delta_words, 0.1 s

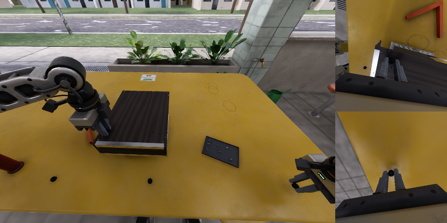R 440 443 90, 0 100 0, 0 0 100, 17. L -219 325 232, 0 100 0, 0 0 100, 16. Base. Head 0 45. Camera 480, 0 71 71, 100 0 0

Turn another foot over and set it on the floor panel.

R left 1 up 3 tipaway 0 close 4 L right 0 tipaway 0 close 4 B500500500 E501500
